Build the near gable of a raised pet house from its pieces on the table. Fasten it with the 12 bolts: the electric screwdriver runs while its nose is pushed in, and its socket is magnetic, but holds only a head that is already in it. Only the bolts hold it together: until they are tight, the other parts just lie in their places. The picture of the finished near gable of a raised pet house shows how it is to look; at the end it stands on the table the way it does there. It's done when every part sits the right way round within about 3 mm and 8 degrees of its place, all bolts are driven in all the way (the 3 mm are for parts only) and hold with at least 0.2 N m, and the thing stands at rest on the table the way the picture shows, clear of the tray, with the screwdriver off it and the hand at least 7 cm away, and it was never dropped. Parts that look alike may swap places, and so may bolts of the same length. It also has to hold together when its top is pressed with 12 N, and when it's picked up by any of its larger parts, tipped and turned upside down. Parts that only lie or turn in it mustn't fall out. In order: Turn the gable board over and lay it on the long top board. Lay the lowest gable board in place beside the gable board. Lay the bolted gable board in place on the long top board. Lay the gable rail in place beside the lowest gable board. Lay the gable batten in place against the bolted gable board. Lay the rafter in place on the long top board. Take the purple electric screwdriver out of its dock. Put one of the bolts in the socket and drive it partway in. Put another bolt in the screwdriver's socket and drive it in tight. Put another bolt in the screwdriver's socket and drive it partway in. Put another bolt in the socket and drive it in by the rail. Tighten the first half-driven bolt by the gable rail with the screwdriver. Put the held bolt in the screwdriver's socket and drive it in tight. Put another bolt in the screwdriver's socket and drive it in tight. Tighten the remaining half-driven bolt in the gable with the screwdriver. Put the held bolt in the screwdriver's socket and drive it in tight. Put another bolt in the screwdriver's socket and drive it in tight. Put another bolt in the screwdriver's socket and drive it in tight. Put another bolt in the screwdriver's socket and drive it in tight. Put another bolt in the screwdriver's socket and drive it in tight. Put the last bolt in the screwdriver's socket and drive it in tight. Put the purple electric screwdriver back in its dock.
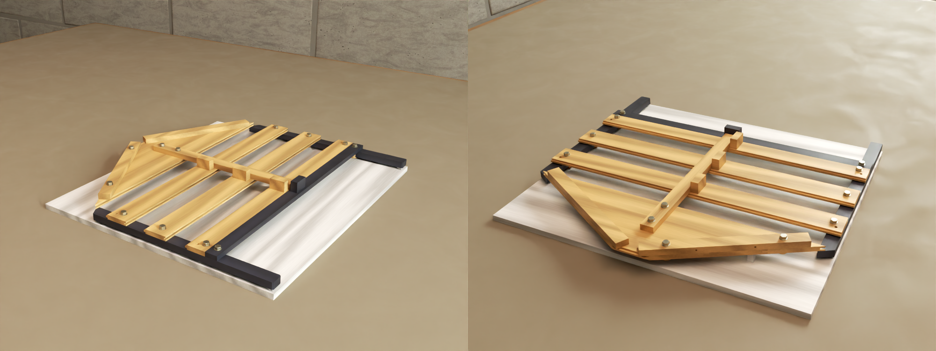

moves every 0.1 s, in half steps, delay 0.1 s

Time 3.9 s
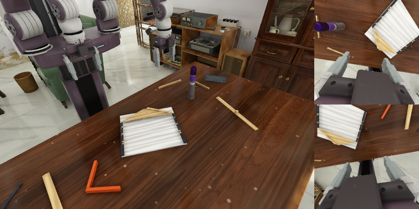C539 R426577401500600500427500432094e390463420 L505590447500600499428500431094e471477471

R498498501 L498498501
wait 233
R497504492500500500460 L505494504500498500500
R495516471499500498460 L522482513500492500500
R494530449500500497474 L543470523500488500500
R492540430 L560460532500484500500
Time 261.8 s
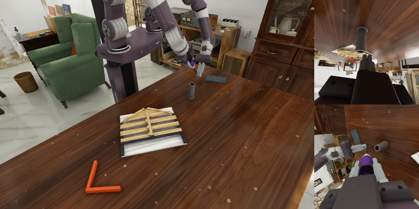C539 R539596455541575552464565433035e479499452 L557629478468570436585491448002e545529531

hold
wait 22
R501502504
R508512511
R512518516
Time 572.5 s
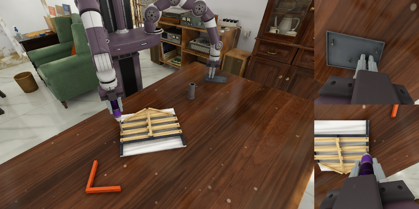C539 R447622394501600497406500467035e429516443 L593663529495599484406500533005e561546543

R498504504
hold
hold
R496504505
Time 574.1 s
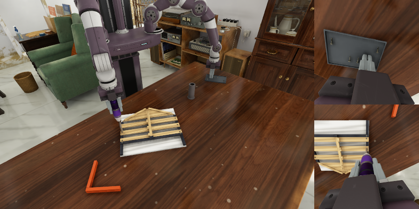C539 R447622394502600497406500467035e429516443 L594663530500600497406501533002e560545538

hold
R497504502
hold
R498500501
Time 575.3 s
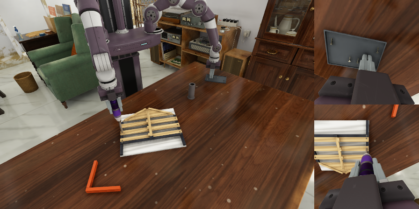C539 R447621394501600497406500467035e429516443 L594663530500600497406501533002e560545538

hold
hold
hold
hold
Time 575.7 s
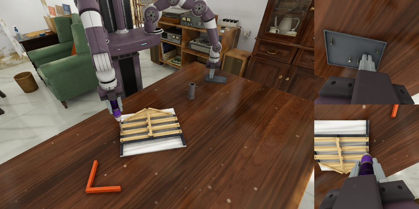C539 R447621394501600497406500467035e429516443 L594663530500600497406501533002e560545538

hold
hold
hold
hold
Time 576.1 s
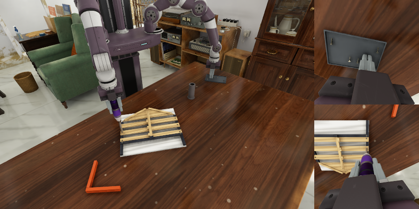C539 R447621394501600497406500467035e429516443 L594663530500600497406501533002e560545538

hold
hold
hold
hold
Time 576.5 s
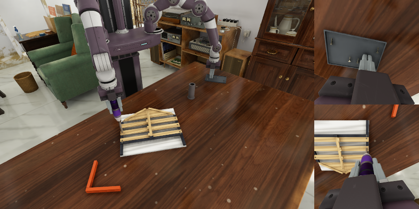C539 R447621394501600497406500467035e429516443 L594663530500600497406501533002e560545538

hold
hold
hold
hold
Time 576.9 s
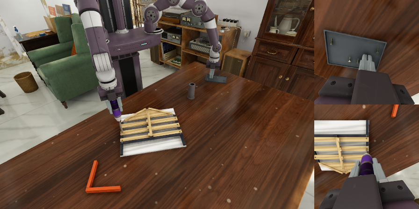C539 R447621394501600497406500467035e429516443 L594663530500600497406501533002e560545538

hold
L496482501
R498502504 L494454499498498501500
R495506504 L491438484496482501500
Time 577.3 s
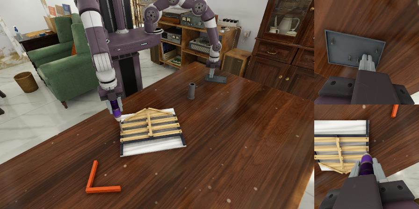C539 R447622394501600497406500467035e429516443 L593659530500600497405501533002e559541538

R495508504 L486438465490460500500
L485450451485446504500
R497506502 L483466445482440506500
L480476445482438509500
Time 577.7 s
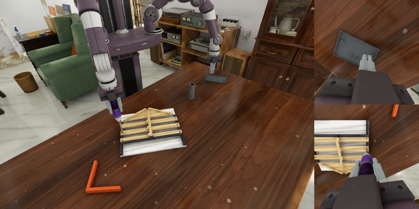C539 R447622394502600497406501467035e429516443 L590649521501599488400501497002e556531536

L479478446483438511500
L479478446482440513500
L476480445482442516500
L474478447482440519500
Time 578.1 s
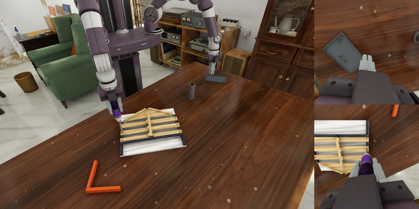C539 R447622394502600497406500467035e429516443 L586645510500597477412489454002e553528533

L474476449484440522500
R498506504 L472476451484442525500
L470476450483444528500
L467474450486444531500
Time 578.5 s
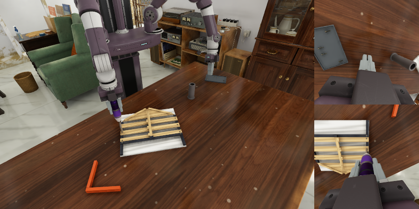C539 R447622394501600497406500467035e429517443 L580640499496594465443469424002e551525530

L465474451487446532500
L464474452488446534500
L462476453491448537500
L459476456492450539500
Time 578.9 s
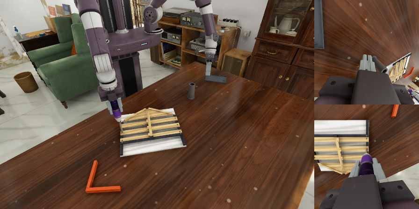C539 R447622394501600497406500467035e429517443 L573635489489589455486454412002e549522527

L460478457491452542500
L460476457494452545500
R497506502 L458476461498454547500
L457476463501456547500
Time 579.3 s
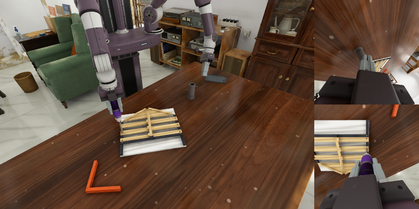C539 R447623394501600497406500467035e429517443 L564630480479582447532455417002e549521524

L455476461502456549500
L455476464503460550500
L456476465506462551500
R498506504 L462480473507468542500
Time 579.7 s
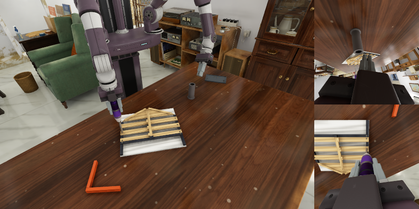C539 R447623394502600497406500467035e429517443 L555626472468575442569476432002e548520520

L471484482506478531500
L482488489503488520500
L489494496501494512500
hold
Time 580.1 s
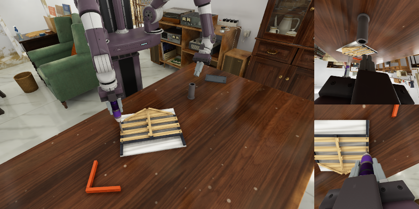C539 R447623394501600497406500467035e429517443 L551624469463571440580491440002e548520519

L496498501
L496498501500500500500
hold
L498498501
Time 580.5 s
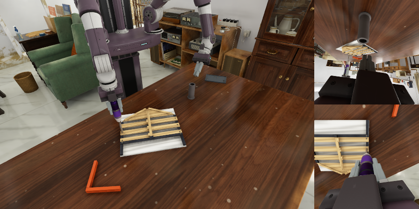C539 R447623394501600497406500467035e429517443 L550624469462570440580492440002e548520519

hold
hold
hold
R498502504
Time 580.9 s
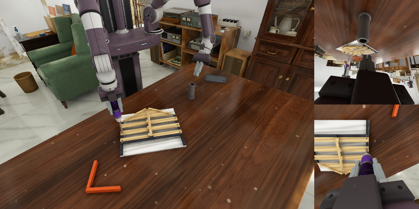C539 R447623394501600497406500467035e429517443 L551624469462570440580492440002e548520519

R497494502
R498494501
hold
hold
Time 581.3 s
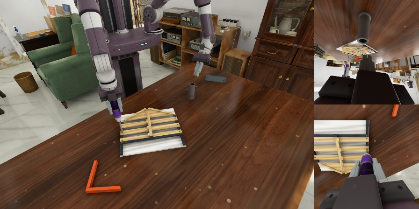C539 R447622394501600498406500467035e429517443 L551624469462570440580492440002e548520519

hold
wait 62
R497496502500500497500 L492500496500502500500
R490498500502500493500 L471502482500508500500
R482498499505500486500 L446506468500518500500
